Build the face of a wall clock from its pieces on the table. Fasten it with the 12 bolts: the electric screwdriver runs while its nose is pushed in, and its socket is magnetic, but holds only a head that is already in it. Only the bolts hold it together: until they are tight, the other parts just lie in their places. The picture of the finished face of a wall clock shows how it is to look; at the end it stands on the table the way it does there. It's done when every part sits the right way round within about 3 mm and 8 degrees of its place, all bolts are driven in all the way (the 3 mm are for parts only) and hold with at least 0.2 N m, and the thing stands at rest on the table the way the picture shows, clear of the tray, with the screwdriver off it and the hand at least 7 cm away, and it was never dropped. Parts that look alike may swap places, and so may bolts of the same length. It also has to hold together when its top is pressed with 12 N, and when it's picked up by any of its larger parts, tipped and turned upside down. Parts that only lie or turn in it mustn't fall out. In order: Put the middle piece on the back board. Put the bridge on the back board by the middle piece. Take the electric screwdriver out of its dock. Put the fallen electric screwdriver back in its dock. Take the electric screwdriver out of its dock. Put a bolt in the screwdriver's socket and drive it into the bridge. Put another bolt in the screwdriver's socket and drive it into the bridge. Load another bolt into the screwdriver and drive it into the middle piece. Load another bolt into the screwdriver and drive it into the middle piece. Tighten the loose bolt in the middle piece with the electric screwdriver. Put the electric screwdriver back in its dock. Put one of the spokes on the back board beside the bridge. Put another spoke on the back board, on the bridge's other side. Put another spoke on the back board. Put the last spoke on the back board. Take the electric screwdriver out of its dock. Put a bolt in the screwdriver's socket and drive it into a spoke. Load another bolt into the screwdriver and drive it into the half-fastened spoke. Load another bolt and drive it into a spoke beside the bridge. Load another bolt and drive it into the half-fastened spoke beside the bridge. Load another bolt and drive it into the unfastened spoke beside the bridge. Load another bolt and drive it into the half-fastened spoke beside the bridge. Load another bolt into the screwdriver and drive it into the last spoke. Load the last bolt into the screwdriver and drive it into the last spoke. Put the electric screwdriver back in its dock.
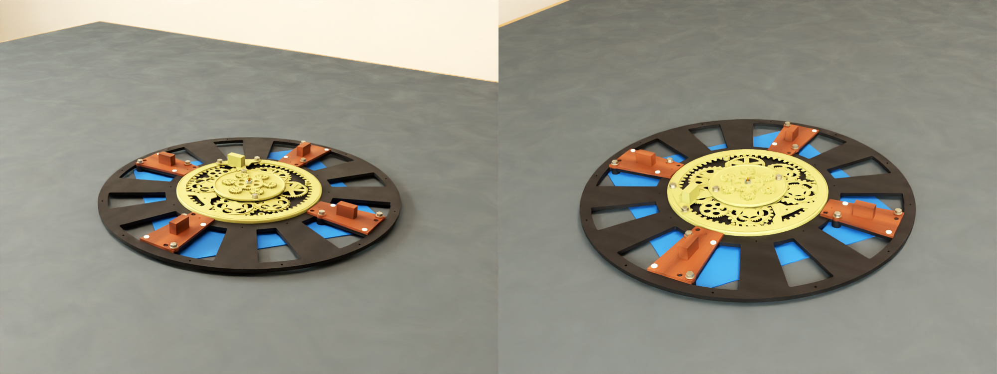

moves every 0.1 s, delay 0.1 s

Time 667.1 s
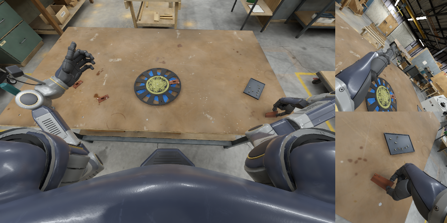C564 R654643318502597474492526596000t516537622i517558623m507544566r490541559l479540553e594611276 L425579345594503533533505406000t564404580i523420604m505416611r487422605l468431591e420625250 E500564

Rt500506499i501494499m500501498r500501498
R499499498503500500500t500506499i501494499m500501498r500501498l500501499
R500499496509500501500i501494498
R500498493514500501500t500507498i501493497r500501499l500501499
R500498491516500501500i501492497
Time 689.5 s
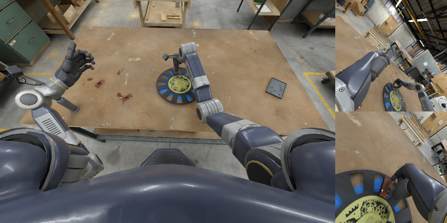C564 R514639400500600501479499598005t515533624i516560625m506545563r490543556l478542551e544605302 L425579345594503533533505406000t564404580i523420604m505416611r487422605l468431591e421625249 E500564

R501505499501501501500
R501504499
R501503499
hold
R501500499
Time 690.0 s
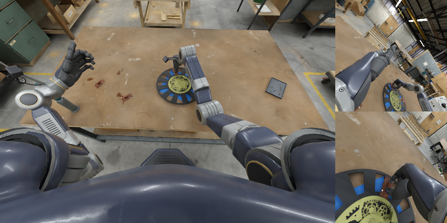C564 R514641400499600502480498598005t515533624i516560625m506545563r490543556l478542551e544606301 L425579345594503533533505406000t564404580i523420604m505416611r487422605l468431591e421625249 E500564

R501500499
hold
hold
hold
hold
hold
hold
Rt501512497
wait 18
Rt501510497i502490497
R501499499t500504499i500496499
Rt500499500i500501500
Rt500498500i500502500
Rt500496500i500504500
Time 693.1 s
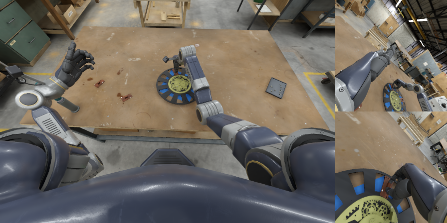C564 R514641400499600502480498598005t515532624i516560625m506545563r490544555l478542551e544606301 L425579345594503533533505406000t564404580i523420604m505416611r487422605l468431591e421625249 E500564

Rt500495500i499505500m500500501r500500501
Rt500496500i499505500m500499505r500498503l500498503
Rm500500506r500496505l500498505
Rm500500506r500497507l500498507
R500498499m500500505r500499506
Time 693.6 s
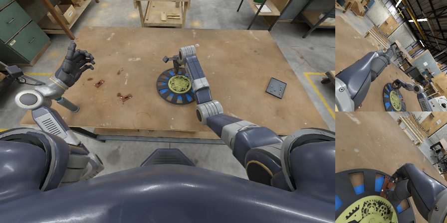C564 R514641400499600502480498598014t515527624i515567625m506544569r490540561l479539556e544607301 L425579345594503533533505406000t564404580i523420604m505416611r487422605l468431591e421625249 E500564

Rm500499504r500500505l500500503
R501497499m500499503
R501496499m500500502
R501496499
R501496499
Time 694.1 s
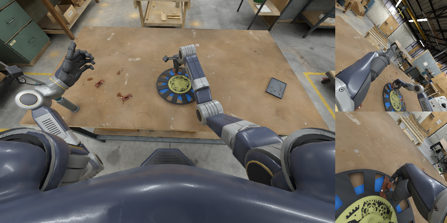C564 R514640400499600502480498598013t515527624i515567625m506543574r490540566l478539559e544606301 L425579345594503533533505406000t564404580i523420604m505416611r487422605l468431591e421625249 E500564

hold
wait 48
Li500500501
Lt506507505i500498506m500503499
Lt512533521i497490515m500516494r500508497l500503499
Lt498564538i495477517m500531484r501525487l503515494
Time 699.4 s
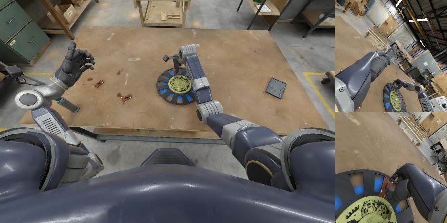C564 R514640400499600502480498598014t515527624i515567625m506544574r490540566l478539559e544606301 L425579345594503533533505406000t571415588i522415613m505422609r487424605l468432590e421625249 E500564

Lt463584538i494479511m501534473r502534471l507525483
Lt442575521m502521475r503527467l508524475
Lt458543505i498499500r502512477l508513478
Lt478520497i499500500m500502493l505504487
Lt491507498m500502494r500500496l502501494
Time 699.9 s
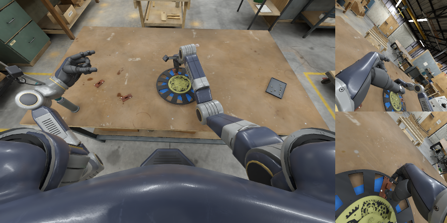C564 R514640400499600502480498598014t515527624i515567625m506544574r490540566l478539559e544606301 L425579345594503533533505406067t522507625i516395624m506455579r490460569l477461563e421625249 E500564

Lr500500498
R501497499 L500499499t497492501i499511502
R501489499 L499498500499499502500t499489501i499517502
R501481499 L496497502497498505500t500487501i500515501
R501477499 L492495505494497508500t500489500i500511500
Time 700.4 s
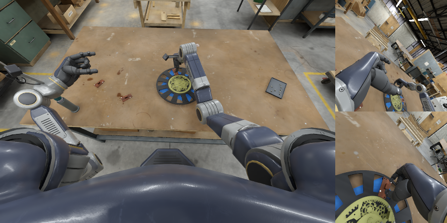C564 R514637400499600502480498598014t515527624i515567625m506544574r490540566l478539559e544606301 L425579345594505534534504406055t515502625i515408626m506457574r490460566l479461560e420625250 E500564

R501479499 L489494507491495510500t500489500i500511500
R501488499 L487494509490494512500t500489500i500511500
L487493510489494513500t500489500i500511500
L487494510489494514500t500490500i500512500
L486494511488494515500t500491500i500513500
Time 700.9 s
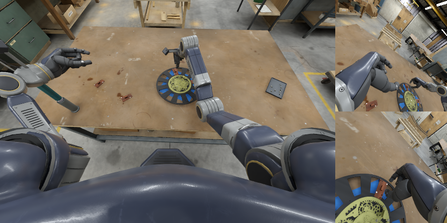C564 R515630400499600502480498598014t515527624i515567625m506544574r490540566l478539559e544604303 L418577351587531539542496410029t515485625i515425626m506457574r490460566l479461560e406617253 E500564

L484495512487493517500t500491500i500507500
L482495514486492518500t500489500i500505500
L481495515485491519500t500495499i501509498e468456518
L481496515485491519500t501484495i503520494m500500497r500500497l500500498
L483498515485491519500t503476491i505525489l501500497
